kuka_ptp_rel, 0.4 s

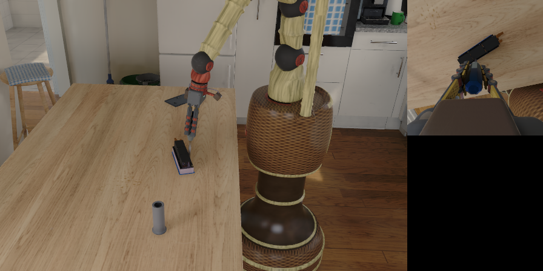R joints -40 3 36 102 -8 31 60, 438 315 169, 14 2 -99, -22 -97 -5, 29. Torso joints 204. Base. Camera 330 1735 944, 4 -87 -49, -100 -5 1

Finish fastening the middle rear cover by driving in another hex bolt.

PTP_REL {A1 -4.35, A2 -10.95, A3 8.37, A4 6.29, A5 -21.44, A6 -10.79, A7 24.52}
GRIP(14.7)
